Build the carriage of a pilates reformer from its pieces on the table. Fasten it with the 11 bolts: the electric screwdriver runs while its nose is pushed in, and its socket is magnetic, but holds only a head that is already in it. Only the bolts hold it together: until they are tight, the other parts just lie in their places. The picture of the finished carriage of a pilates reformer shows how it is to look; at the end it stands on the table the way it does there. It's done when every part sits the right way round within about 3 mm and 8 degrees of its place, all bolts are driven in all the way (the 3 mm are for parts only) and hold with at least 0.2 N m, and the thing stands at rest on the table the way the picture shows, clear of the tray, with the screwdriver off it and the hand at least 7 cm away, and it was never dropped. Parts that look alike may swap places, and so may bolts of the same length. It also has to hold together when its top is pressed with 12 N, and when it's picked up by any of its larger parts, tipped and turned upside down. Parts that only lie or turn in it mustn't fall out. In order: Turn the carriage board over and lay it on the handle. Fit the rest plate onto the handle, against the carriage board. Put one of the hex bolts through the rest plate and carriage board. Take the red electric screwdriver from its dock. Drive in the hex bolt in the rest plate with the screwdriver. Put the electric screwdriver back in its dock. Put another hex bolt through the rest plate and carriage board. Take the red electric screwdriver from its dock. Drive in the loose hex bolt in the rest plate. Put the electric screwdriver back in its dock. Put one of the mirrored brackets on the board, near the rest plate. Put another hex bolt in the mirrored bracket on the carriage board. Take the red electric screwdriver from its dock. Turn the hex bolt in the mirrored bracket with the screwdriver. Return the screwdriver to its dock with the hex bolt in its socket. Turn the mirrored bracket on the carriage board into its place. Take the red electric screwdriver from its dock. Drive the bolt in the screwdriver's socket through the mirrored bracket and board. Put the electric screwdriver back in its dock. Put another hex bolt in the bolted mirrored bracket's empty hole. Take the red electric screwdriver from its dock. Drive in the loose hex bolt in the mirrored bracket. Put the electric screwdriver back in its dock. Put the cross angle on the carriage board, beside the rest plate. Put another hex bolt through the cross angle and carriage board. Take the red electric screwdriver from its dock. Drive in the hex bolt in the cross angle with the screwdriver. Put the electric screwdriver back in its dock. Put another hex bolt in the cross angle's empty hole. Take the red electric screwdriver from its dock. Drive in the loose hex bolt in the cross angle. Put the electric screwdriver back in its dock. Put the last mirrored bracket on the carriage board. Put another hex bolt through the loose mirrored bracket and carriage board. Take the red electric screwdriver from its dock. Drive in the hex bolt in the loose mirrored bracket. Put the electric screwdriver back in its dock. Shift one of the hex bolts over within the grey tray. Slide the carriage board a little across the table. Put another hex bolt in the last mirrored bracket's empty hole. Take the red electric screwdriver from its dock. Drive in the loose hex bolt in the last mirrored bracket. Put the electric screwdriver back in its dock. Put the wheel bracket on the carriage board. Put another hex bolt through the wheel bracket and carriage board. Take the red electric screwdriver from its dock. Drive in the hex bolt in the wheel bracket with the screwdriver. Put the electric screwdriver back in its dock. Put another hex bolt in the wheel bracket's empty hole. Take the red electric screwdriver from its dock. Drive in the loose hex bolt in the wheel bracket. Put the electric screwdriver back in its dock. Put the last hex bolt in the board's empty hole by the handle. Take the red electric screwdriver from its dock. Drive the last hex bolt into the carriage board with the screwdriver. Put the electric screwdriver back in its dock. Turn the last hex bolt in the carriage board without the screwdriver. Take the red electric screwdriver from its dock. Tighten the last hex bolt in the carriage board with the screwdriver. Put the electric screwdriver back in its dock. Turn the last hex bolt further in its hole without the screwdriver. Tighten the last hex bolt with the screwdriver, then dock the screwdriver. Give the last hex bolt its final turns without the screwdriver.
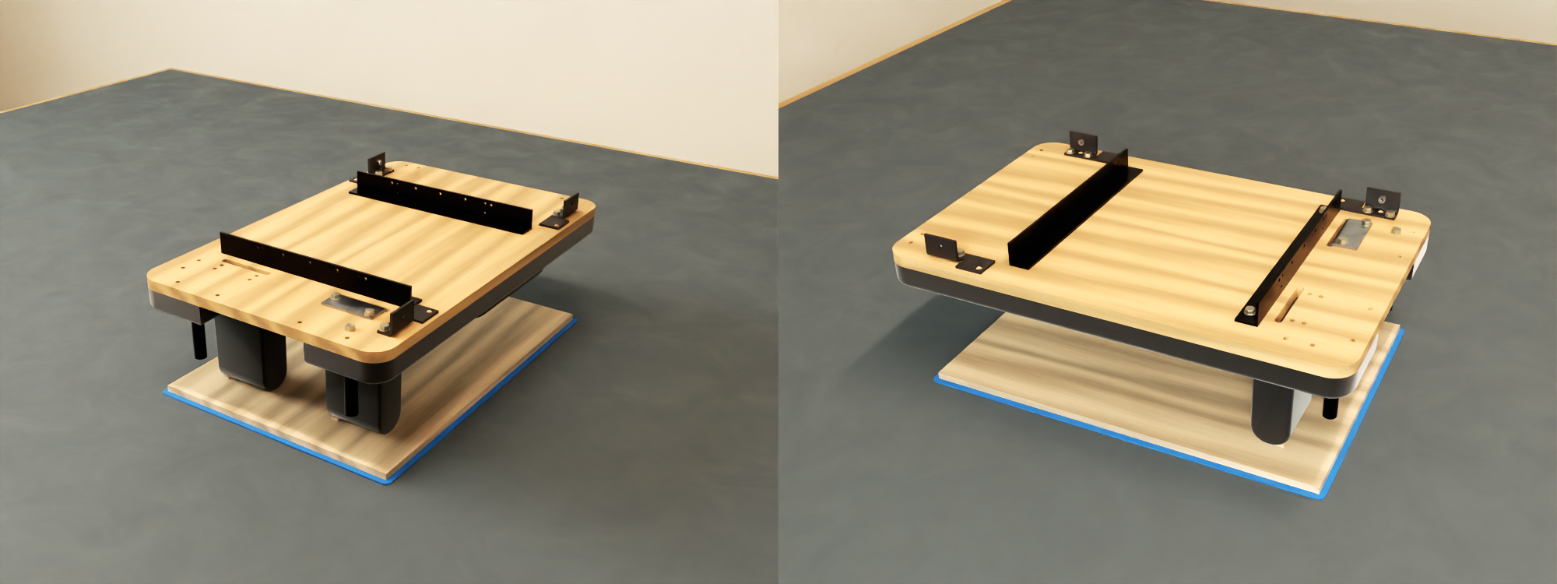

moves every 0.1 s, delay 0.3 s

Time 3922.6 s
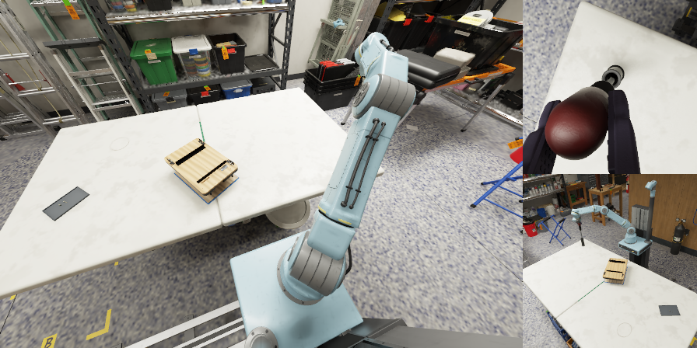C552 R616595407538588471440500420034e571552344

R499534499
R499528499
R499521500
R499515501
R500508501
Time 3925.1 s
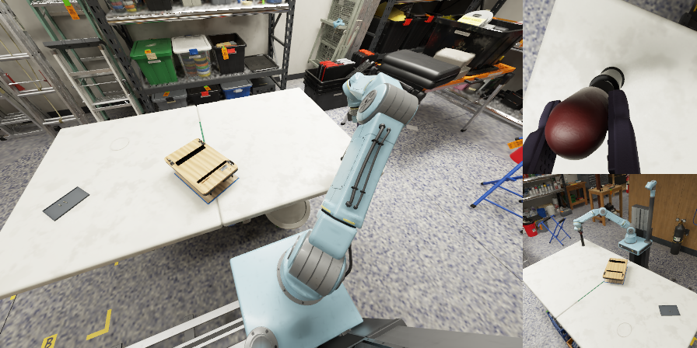C552 R616624407538588471440500420034e578558345

R500500500
R500501500
hold
R500501500
R500499500
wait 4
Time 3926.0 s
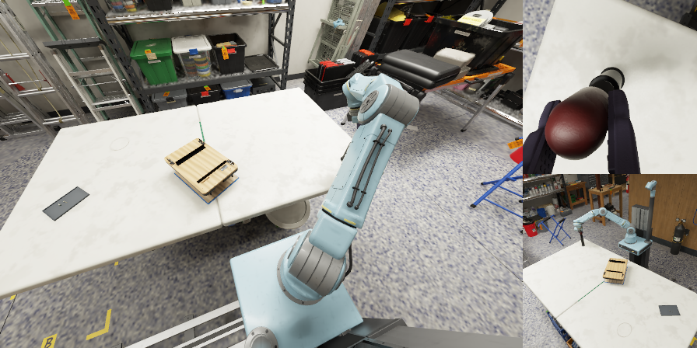C552 R616624407538588471440500420034e579558345

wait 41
R499499500500500499514
R499500500500500499512
hold
hold
hold
R500501499
R499501498
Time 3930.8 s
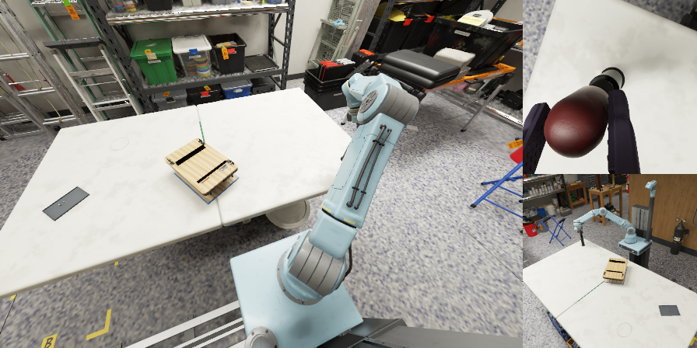C552 R616624407539588471440500420047e578558345

R499499498
R499498499
R499494499
R499489499
R499483500
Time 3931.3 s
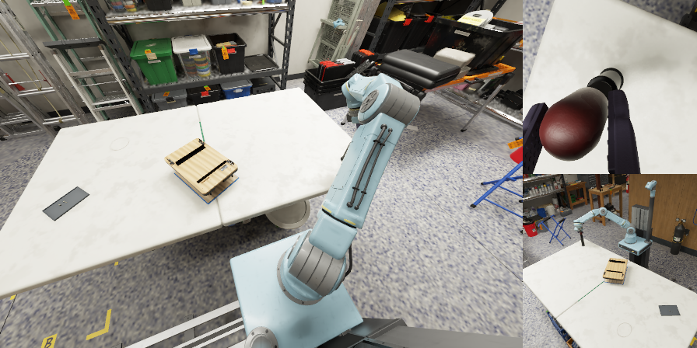C552 R615624406539588471440500420047e578557345

R499478501
R499475501
R500474500
R499477499
R497482498501500500460
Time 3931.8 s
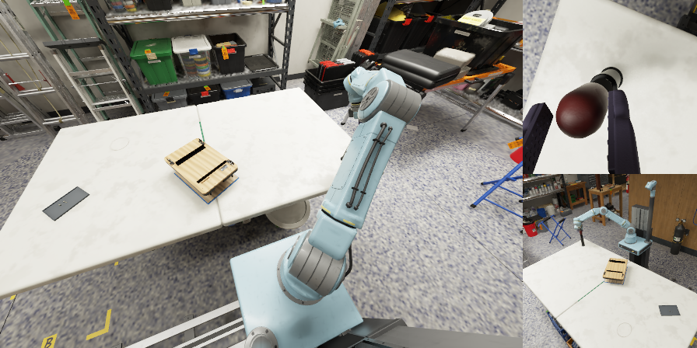C552 R615617406539588471440500420047e576555344

R487489497502501501460
R475497496503503501460
R463501496504505500468e491486491
R454504497505506500500
R449505497505506501500
